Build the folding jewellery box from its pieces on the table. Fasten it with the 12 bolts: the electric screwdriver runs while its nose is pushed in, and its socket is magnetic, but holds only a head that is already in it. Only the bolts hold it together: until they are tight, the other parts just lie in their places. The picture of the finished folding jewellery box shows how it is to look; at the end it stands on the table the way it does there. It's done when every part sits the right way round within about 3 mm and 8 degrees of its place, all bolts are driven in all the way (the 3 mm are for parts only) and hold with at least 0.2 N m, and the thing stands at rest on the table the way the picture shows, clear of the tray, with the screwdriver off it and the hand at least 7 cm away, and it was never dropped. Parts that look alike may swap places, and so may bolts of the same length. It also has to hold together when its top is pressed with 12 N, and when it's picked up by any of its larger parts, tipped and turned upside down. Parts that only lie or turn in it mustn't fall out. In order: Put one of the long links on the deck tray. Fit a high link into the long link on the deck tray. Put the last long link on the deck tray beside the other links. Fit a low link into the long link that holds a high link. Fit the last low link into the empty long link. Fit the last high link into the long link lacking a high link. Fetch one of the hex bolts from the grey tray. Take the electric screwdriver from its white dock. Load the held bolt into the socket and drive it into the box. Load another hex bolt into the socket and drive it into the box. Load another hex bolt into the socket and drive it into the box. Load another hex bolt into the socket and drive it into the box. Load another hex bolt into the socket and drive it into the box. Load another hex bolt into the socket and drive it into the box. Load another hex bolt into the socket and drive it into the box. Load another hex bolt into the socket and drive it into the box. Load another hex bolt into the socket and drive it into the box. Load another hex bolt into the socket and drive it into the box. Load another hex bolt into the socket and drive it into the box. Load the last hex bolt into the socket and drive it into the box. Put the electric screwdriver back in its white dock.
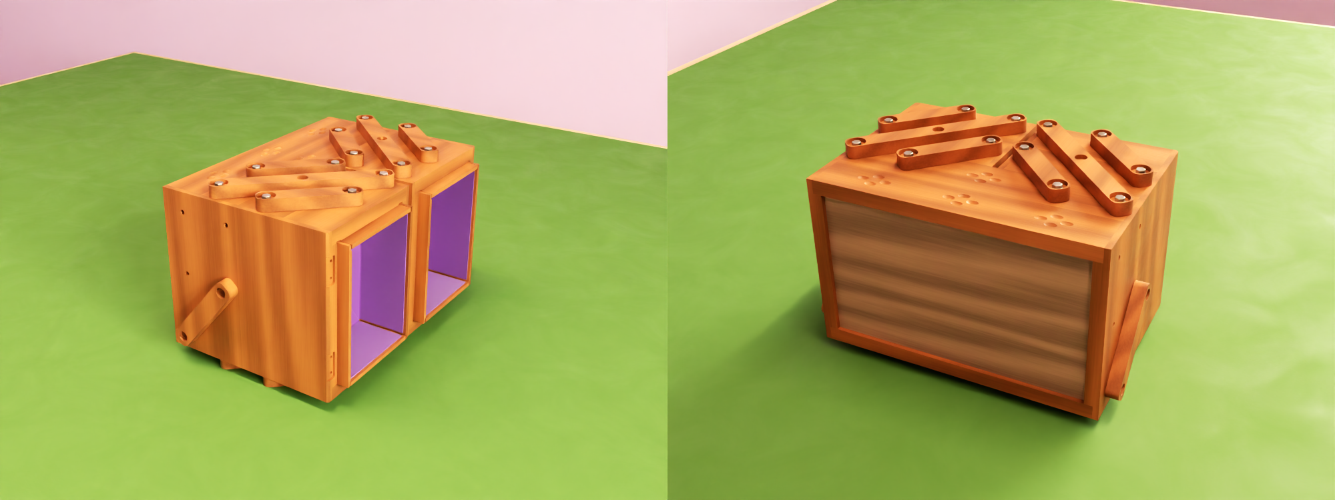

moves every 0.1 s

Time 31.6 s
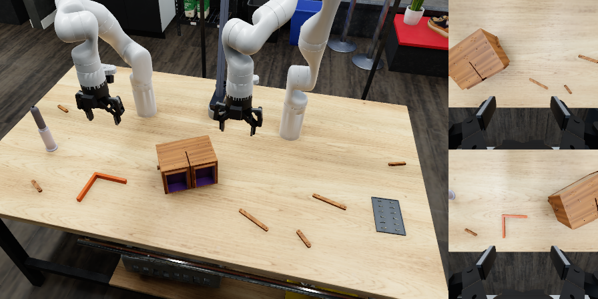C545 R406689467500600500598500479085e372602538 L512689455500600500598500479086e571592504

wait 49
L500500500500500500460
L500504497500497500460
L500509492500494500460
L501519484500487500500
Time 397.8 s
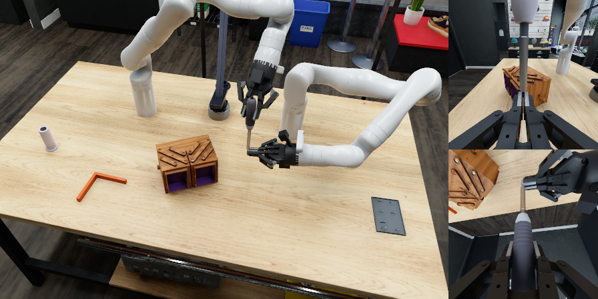C545 R522674459472576441590499456028e467616525 L525715460403514521521499598002e658663480

R499504501
R499505500
R501507499
R502510499
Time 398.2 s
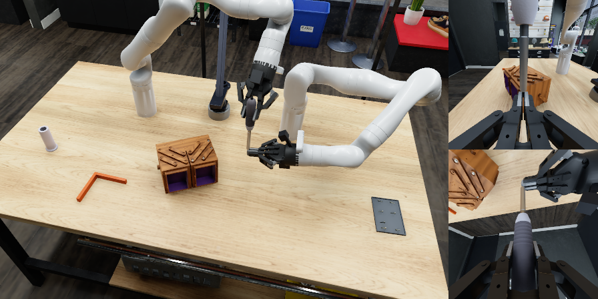C545 R522675459472576441590499456028e467616525 L525716460403514521521499598002e658663480

R503511499
R502510500
R502506500
R501501500
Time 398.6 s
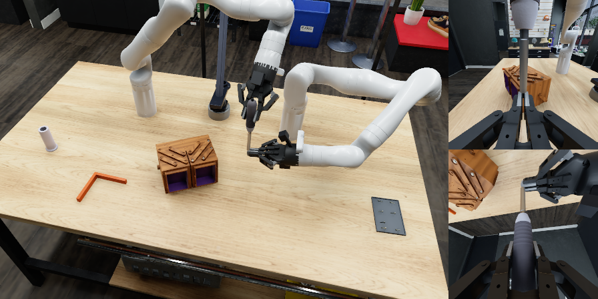C545 R522676459472576441590499457028e468616525 L525716460403515521521499598003e658663480

R501498500
R501499500
R500500500
R500500500
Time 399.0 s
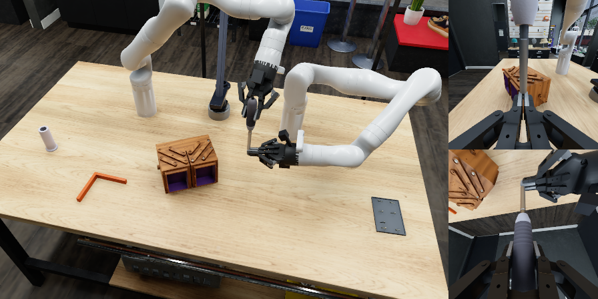C545 R522674459472576441590499457028e468616525 L525715460403514521521499598002e658663480

hold
hold
hold
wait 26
L500500500500500500503
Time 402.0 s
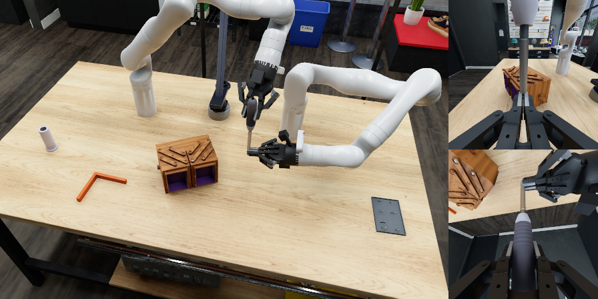C545 R522674459472576441590499457028e468616525 L525715460403514521521499598002e658663480

hold
hold
hold
L501499500
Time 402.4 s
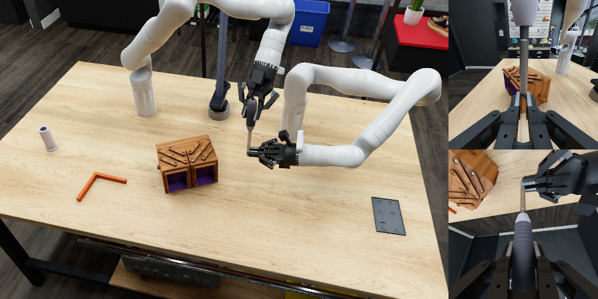C545 R522675459472576441590499457028e468616525 L525715460403514521521499598008e658663480

R498495500 L506498498
R493491502 L513498497
R482492508 L527501494505499496500
R472497514 L538503491512498491500
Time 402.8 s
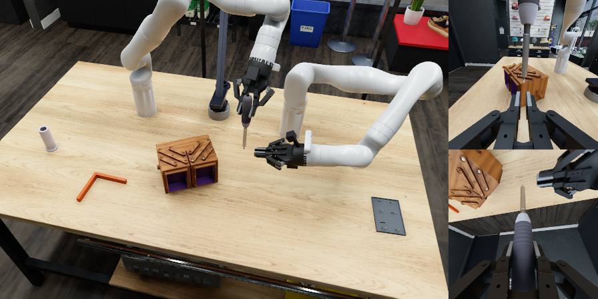C545 R517673461472576441590499457028e464613526 L533715458404517521520493598008e659660484

R467503518 L542505489518495486500e486452514
R465507520 L538509490522494483500
R464508521 L537510489524492481500
R463509522 L539511490525491480500
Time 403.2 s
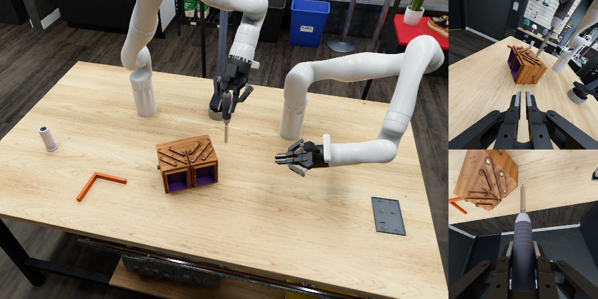C545 R501676469472575440590499457028e449602531 L550719454408534519503458591008e652640489

R463508522 L540512490525489480500
R464508521 L539512490524488481500
R465508520 L538512490523487481500
R467509519 L537512490522486481500
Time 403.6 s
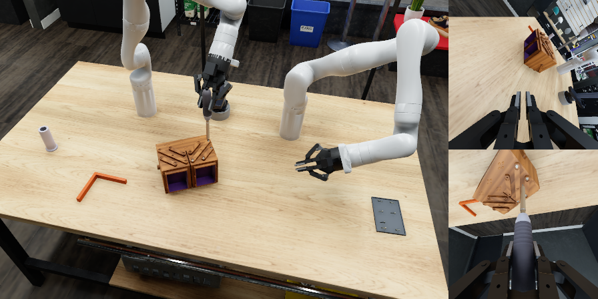C545 R485680478472576441590499457028e436595540 L567724450416551518473432568008e642627490

R471509517 L537511490521485481500
R480510511 L537511491520484482500
R490510506 L538511491519482482500
R497507502 L538511491518481482500
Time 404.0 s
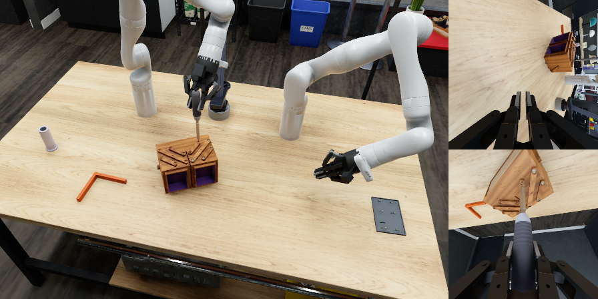C545 R478685482472576441590499457028e430592545 L583729446427567515441427535008e633620488

R499503501 L537510490517481482500
L537511491516480482500
L538511491515478482500
L539510492514477482500
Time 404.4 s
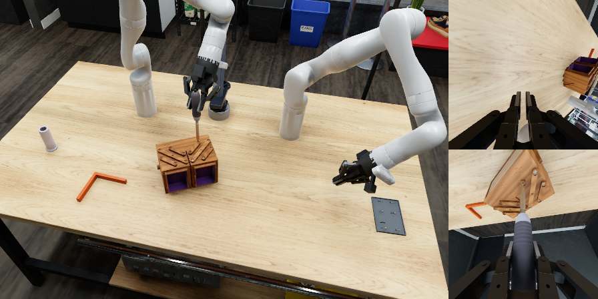C545 R478685482472576441590499457028e430592545 L600734442442580513419442495008e625616486

L538509492513476483500
L537509491512475483500
L537510491511474484500
L537510491509474484500
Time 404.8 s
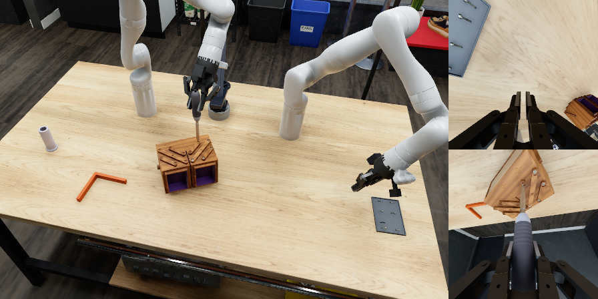C545 R478685482472576441590499457028e430592545 L617738439458590509418466454008e619614483

L539511492508474484500
L539511491506474484500
L539512491505473484500
L536512492504472485500
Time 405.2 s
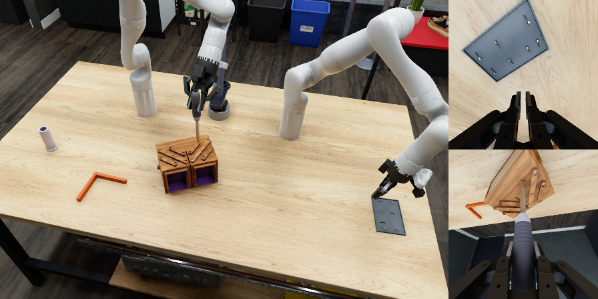C545 R478685482472576441590499457028e430592545 L634743435476597504439489422008e614614479

L534513493503472486500e483504484
L531515493502472486500
L526517493501473487500e475508477
L516517496500478489500
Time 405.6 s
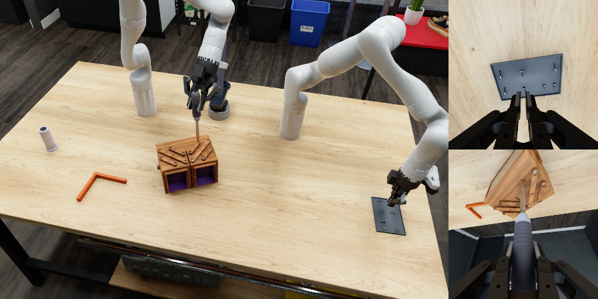C545 R478685482472576441590499457028e430592545 L647749433494600501475500403008e606617470

L508515498499485492500
L502509499499493495500
L500504500
hold
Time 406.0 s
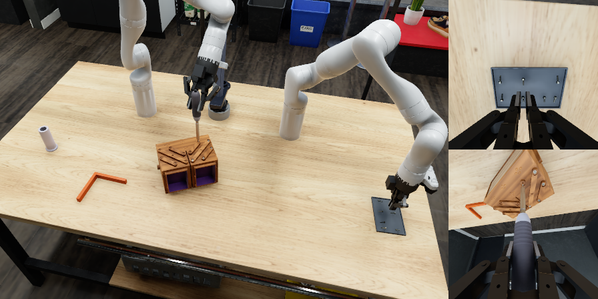C545 R478685482472576441590499457028e430592545 L648752432500600500484500401008e602618467

hold
hold
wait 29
R500500500 L501503500
R500502500 L503509499
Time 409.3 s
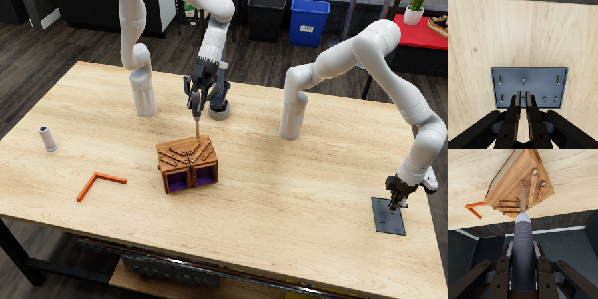C545 R478685482472576441590499457028e430592545 L649753432500600500484500401008e602618467

R500504500 L504514499
R500504500 L503514498
R500503500 L502512498500499500500
R500502500 L501509499
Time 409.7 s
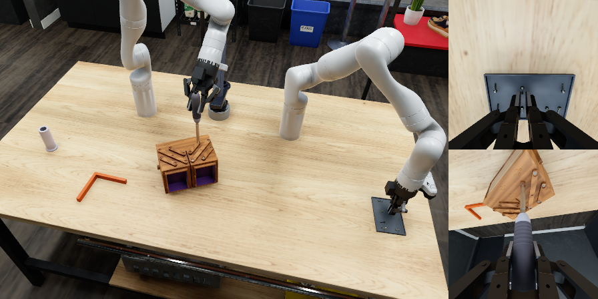C545 R478687482472576441590499457028e431593544 L650759431500600500485500401008e605622464

R500501500 L501505500500500500500
R500500500 L500504501
R500500500 L500503501
R501500500
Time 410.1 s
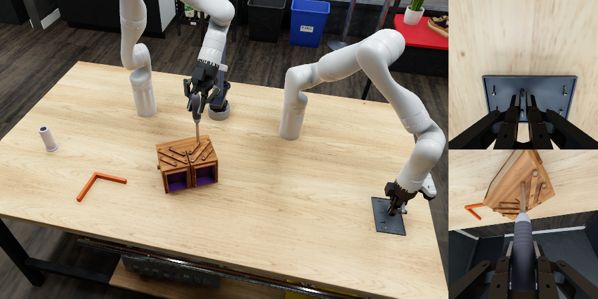C545 R478687482472576441590499457028e431593544 L650760431500600500485500401008e605623464

R500500501
R499500501
hold
R500499498
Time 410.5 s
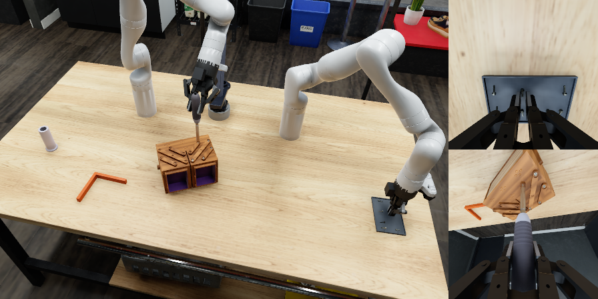C545 R478688482472576441590499457028e431593544 L650760431500600500485500401008e605623464

R501500498
R501501500
hold
R500501501
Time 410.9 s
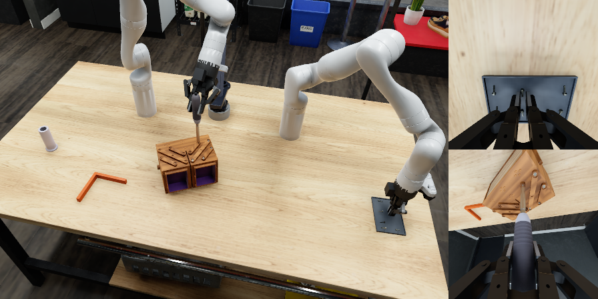C545 R478688482472576441590499457028e432593544 L650760431500600500485500401008e605623464

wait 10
R500500500
hold
hold
hold
hold
R500499500
hold
hold
hold
hold
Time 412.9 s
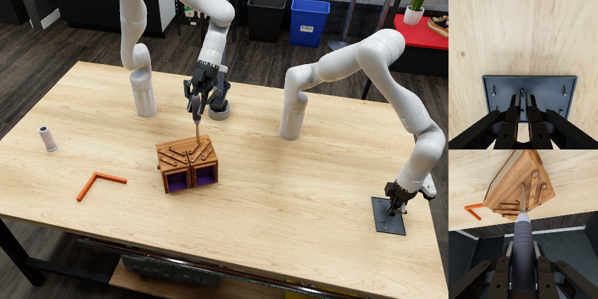C545 R478688482472576441590499457028e432593543 L650760431500600500485500401008e605623464

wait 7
L500502501500500500495
hold
hold
L500502501500500500504
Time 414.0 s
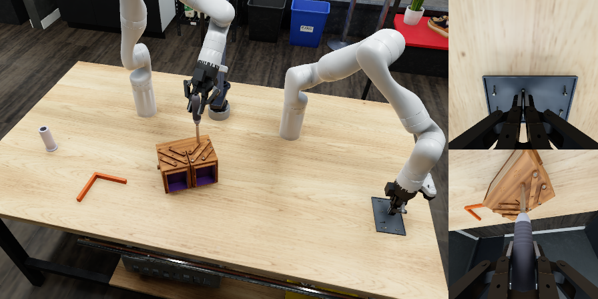C545 R478688482472576441590499457028e432593544 L650760432500600500485500401002e605623464

L499502500500500500504
R500502500
R500504500
R500506500
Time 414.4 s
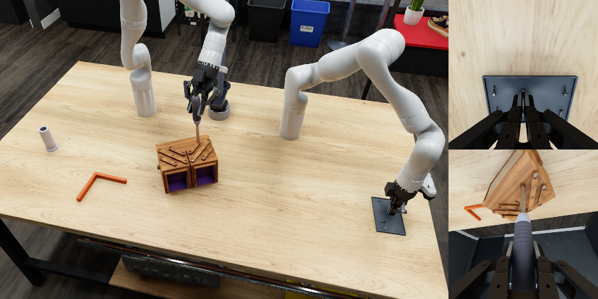C545 R478689482472576441590499457028e432593543 L650760432500600500485500401002e605623464

R500506501
R500508501
R500507500
R500507500 L499498500
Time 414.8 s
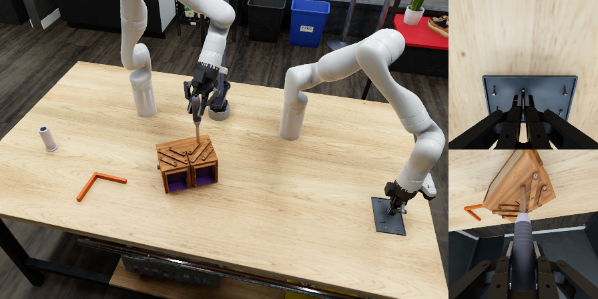C545 R478690482472576441590499457028e432593543 L650760432500600500485500401002e605623464

L499491501
L496477501500505503500
R500506500 L491465502501513506500
L485459503501522510500e512482526
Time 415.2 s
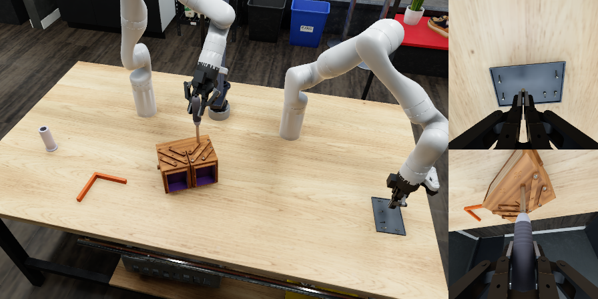C545 R478690482472576441590499457028e432593543 L647749432494600501472499404002e605618468

R500507500 L480458504501529514500e527484533
L479459506499531516500e535488536
L478461506497531516500e536494534
L475466506496530516500e535498531
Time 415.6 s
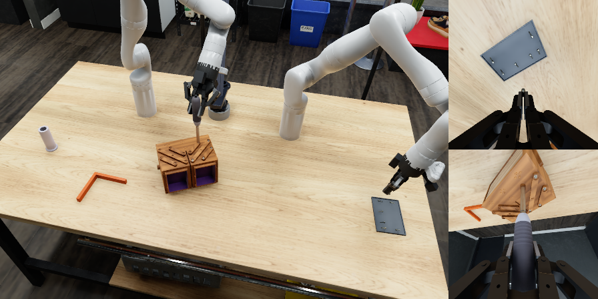C545 R478691482472576441590499457028e432593543 L637732434474597505433486427002e617612483

L472471506495529516500e530502524
R500507500 L470476507493528516500
L468480507492527517500
R500507501 L465483507491526517500
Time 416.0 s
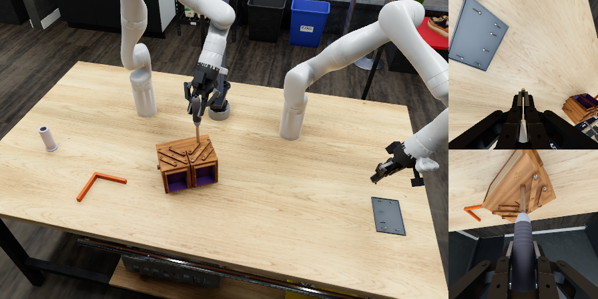C545 R478691482472576441590499457028e433593543 L623722437456589509415462462002e625612491

L462486508489526517500
L460488509488526518500
R500508500 L460491510487525518500
L461493511486524518500
